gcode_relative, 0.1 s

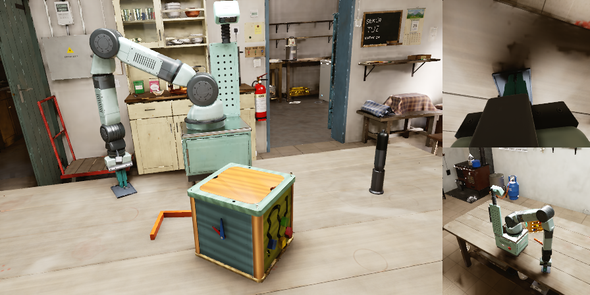R -53 -388 15, 0 1 -100, -41 91 1, 5. Camera 1130 -139 536, -94 14 -33, 16 98 -6

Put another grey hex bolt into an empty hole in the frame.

G91 G1 X0.0 Y0.0 Z0.0 A0.0 B0.0 C0.0 S16.8
